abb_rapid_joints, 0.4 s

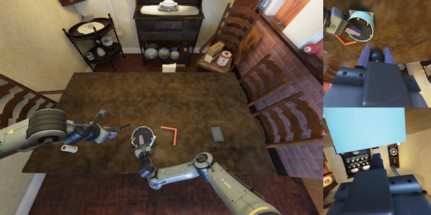R joints 34 -2 -121 75 75 -53 -142, 389 142 123, 89 29 -36, -31 95 0, 0. L joints 98 72 -104 137 -69 -13 -64, 377 271 312, 25 -14 -96, 58 81 3, 37. Torso joints 769. Base. Head 0 62. Camera 224 0 883, 47 0 -88, 0 -100 0
T_ROB_R: MoveAbsJ [34.4,-2.4,-120.6,75.0,74.7,-52.7,-141.8], vmax, fine, tool0;
T_ROB_R: g_MoveTo 0.0;
T_ROB_L: MoveAbsJ [97.7,72.2,-104.3,136.8,-69.4,-12.8,-63.9], vmax, fine, tool0;
T_ROB_L: g_MoveTo 36.9;
Set_torso [769.3];
Set_base [0.0,0.0,0.0];
Set_head [0.0,62.0];

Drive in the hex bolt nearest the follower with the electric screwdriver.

T_ROB_R: MoveAbsJ [34.4,-2.3,-120.6,75.2,74.8,-52.6,-141.9], vmax, fine, tool0;
T_ROB_L: MoveAbsJ [99.3,59.8,-107.7,137.6,-69.8,-18.0,-85.8], vmax, fine, tool0;
T_ROB_L: g_MoveTo 26.9;
Set_base [-0.1,0.0,0.0];
